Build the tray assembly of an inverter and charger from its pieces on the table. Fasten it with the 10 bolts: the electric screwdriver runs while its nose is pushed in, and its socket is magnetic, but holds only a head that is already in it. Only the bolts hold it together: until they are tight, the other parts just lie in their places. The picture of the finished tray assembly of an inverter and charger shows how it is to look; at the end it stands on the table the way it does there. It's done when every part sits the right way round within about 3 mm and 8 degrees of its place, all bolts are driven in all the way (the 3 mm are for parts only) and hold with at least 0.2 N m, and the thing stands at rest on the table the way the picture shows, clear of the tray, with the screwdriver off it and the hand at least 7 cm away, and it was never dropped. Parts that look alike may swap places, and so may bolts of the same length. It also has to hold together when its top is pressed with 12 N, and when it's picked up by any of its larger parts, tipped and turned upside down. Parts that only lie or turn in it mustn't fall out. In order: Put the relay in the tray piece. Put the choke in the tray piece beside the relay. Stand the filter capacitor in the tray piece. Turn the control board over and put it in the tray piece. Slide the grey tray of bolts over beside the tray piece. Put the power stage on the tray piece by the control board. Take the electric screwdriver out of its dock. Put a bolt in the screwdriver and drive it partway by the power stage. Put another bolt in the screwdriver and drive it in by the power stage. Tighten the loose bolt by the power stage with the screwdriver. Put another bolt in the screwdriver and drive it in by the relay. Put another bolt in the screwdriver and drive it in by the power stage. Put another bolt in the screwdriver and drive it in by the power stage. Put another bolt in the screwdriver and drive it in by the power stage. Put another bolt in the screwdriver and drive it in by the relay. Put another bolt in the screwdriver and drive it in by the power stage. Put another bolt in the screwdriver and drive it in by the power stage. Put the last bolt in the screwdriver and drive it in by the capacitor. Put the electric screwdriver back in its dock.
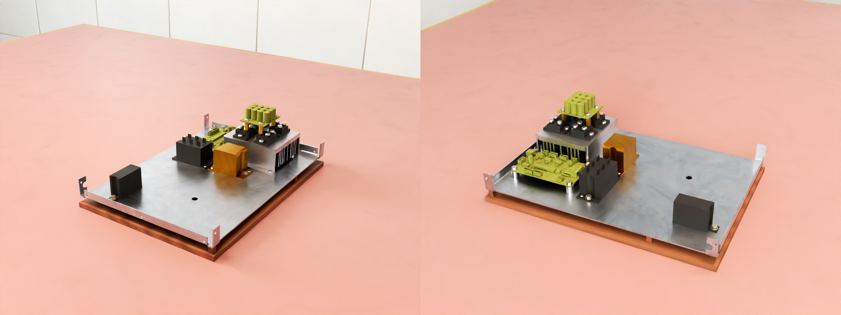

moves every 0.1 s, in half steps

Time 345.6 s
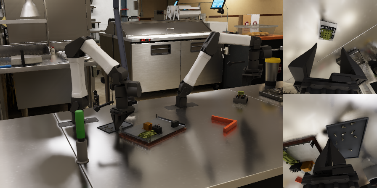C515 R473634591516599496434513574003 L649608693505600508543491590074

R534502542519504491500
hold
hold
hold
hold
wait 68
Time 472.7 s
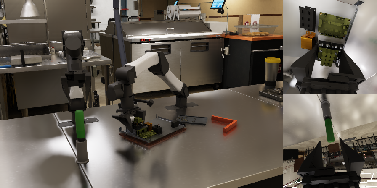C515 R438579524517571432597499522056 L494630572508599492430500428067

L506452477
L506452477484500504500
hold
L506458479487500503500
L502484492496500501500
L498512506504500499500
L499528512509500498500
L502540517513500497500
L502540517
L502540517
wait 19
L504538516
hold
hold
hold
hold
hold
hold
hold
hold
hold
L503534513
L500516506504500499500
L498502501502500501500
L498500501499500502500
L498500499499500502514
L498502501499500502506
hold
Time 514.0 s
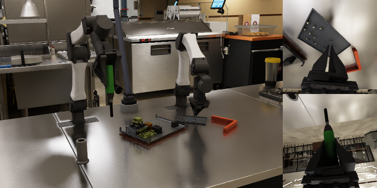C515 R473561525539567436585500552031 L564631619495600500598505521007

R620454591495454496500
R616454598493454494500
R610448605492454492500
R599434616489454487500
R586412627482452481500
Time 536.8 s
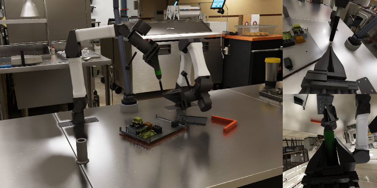C515 R522564627584553503497499600031 L526603621403521486485498599001

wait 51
R509444498
R509446498
R508450500
R508454502
R508454502
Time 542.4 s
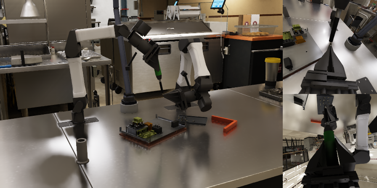C515 R522565627584553503497499600031 L526603621403521486485498599001

R507452504
R510448503
hold
R513444499
R513448497
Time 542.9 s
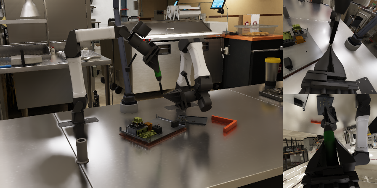C515 R522566628584553503497499600031 L526603621403521486485498599001

R513450497
R513454497
R513454497
R511456497
R513456497
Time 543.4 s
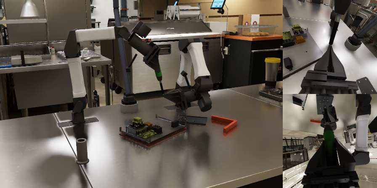C515 R523566628585552503497499600031 L526603621403521486485498599001

hold
R513458497
hold
hold
R513456497
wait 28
R509474498499500489500 L499488496498498501500
R501506498500498508500 L498474491495496505500
R502520499501498519500 L499466487492494506500
R510518501500498523500
R516514500500500523500
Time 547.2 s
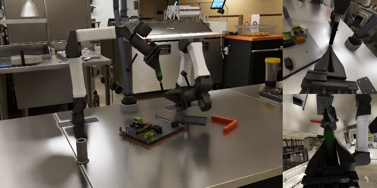C515 R523566627584555504497498600031 L526603621403521485485499599001

R518512501
R514522502500500516500 L500466485494494509500
R504538501498500516500 L501456482492490512500
R498560501496500522500 L502444478494488515500
R493584502496500530500 L503434472493484519500
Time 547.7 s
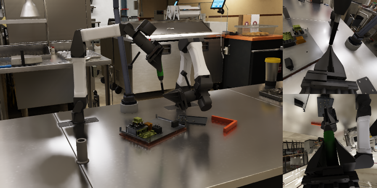C515 R525566628581559504497498600031 L526602621403521485485499599001

R491594502495500534500 L504428470494482521500
R492594500
R499568498495500526500 L503446474499486520500
R511524497497500510500 L502474484504490516500
R519496497498500499500 L501490490507494512500
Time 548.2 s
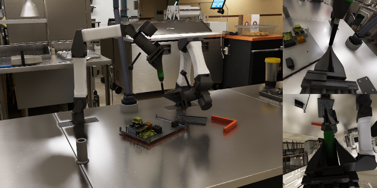C515 R526568628580560504497498600031 L526602621404522485485500599001

R523482498498500493500 L499500496508496510500
R525480501498500491500 L499502498508498508500
R523476500
L498494499
hold
hold
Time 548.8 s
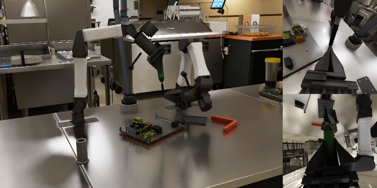C515 R526568627579561503497499600031 L526604620403522486485498599000

R520472501501500488500
hold
hold
hold
hold
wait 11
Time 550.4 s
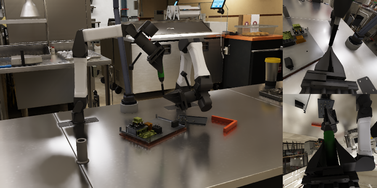C515 R526568627579561503497499600031 L526604620403522486485499599000

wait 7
R520474501
hold
hold
L498494499506498508514
L498494499506498508510
hold
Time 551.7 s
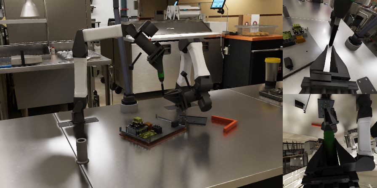C515 R526568627579561503497499600031 L526603620403521486485498599010

hold
R516468500 L500498500503500503500
R504454499502500486500 L503506503497504497500
R495438495502502484500 L506514508490508491500
R489428480503506482500 L510524517478516484500
R487422472501510480500 L510530525470522479500
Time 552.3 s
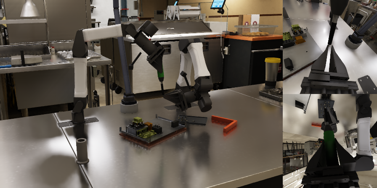C515 R526567627579561503498499600031 L526604621404523486487503599010

R489422470 L510528523474520482500
hold
R490426477499508479500
R492426483 L503510511
hold
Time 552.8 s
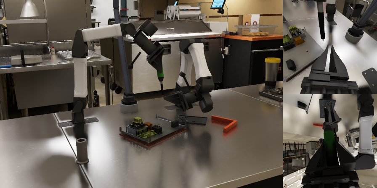C515 R525567625579561501500498600031 L527607623404527490494514599010

hold
hold
R493432486499506479500 L503506505499504496500
R493448459500512484500 L500514516471520484500
R491466425499522487500 L497524532438538471500
R499478384497534487500 L500536548406558458500
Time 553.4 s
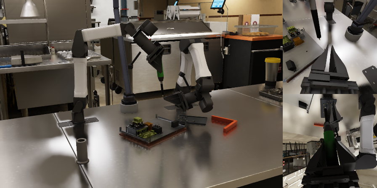C515 R525566622579561499503498600031 L526608625405529492498520598010

R508492355497540489500 L504544555383574450500
R510512343496544491500 L516556556370588446500
R508526341498546493500 L530566552368596445500
R502534339497546495500 L547574540370604446500
R493538336499546498500 L561576527375610449500
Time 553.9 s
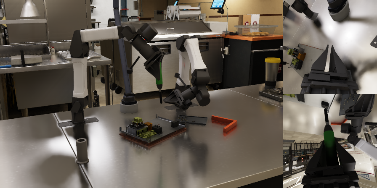C515 R522572595575564480527499596031 L527615635415552506545566560010

R480536337499546498500 L574574510379616450500
R467530340497546495500 L585570492383620451500
R459524346496546493500 L592562475386626453500
R457520354496544493500 L594550459390630454500
R466520373494534492500 L597536439397634453500
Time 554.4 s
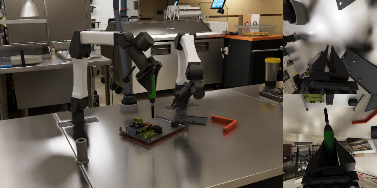C515 R511581568563568462552499585031 L537625637437577515573564476010

R478520397494524490500 L595524424401636454500
R490526423 L595510410407640452500
R501530444494506492500 L592498399414642450500
R509528461494502492500 L582486390422642450500
R516520471494498492500 L571478383431640448500
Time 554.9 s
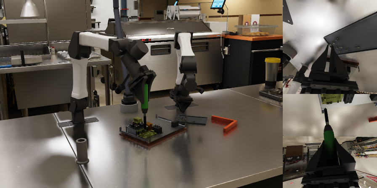C515 R504588555556570455562500578031 L550629627467594510537522410010

R518512478 L556482387445630452500
R520506481 L543492396458616457500
L532508422472592465500
R521496483 L526526451486568474500
L524538473495544480500
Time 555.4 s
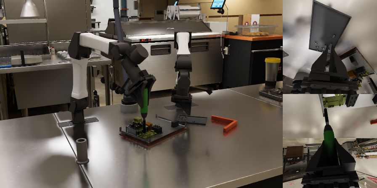C515 R504591554556570455563500578031 L556629614490599501480499402010

L525546492502526486500
L522542502
R519490484494496492500 L520530501
hold
hold
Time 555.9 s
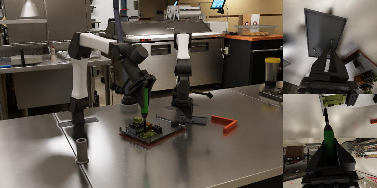C515 R504591554556569455562500578031 L558633614494600503470501405010

hold
hold
hold
hold
hold
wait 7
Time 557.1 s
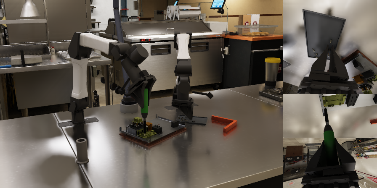C515 R504591554556570455562500578031 L558633613494600502469500405010

hold
hold
hold
hold
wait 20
L510512501
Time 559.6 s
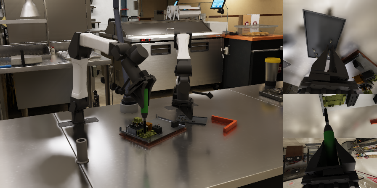C515 R504592554556570455562500578031 L558634613494600502469500405010

hold
hold
hold
hold
hold
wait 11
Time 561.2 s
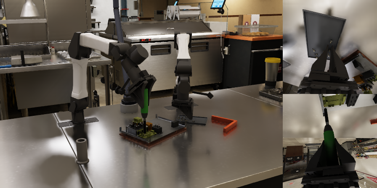C515 R504592554556570455562500578031 L558634613494600502470500405010

hold
hold
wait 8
L510512501501502496503
R521488485 L511514497
R525488486 L512516493501502496495
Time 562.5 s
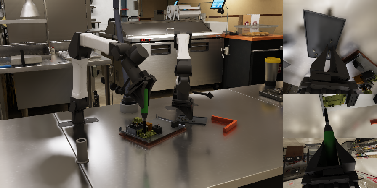C515 R504592554556570455562500578031 L558634613494600502469500405013

L515518492
R526486486 L515518490
L516516488
L516514488
L513514489
